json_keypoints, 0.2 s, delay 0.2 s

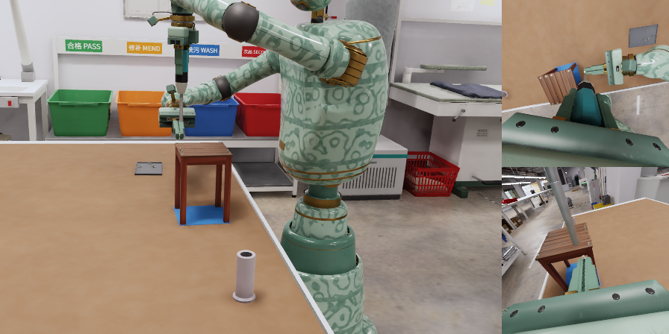R 480 23 210, 0 94 -34, 100 1 0, 2. L 477 34 404, 0 -1 -100, -42 -91 1, 34. Base. Camera 620 1620 588, -21 -94 -28, -98 21 5
{"right": {"points": [480.4, -90.0, 250.7, 469.1, 22.8, 209.7, 490.8, 22.9, 209.8]}, "left": {"points": [477.0, 34.5, 523.6, 465.3, 9.4, 403.8, 488.0, 58.4, 403.5]}, "base": [0.0, 0.0, 0.000]}

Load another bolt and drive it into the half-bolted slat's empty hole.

{"right": {"points": [480.2, -89.8, 250.7, 469.8, 22.9, 209.6, 489.8, 23.0, 209.7]}, "left": {"points": [477.1, 34.9, 517.4, 472.5, 25.2, 397.4, 480.9, 43.4, 397.3]}, "base": [0.0, -0.1, 0.000]}
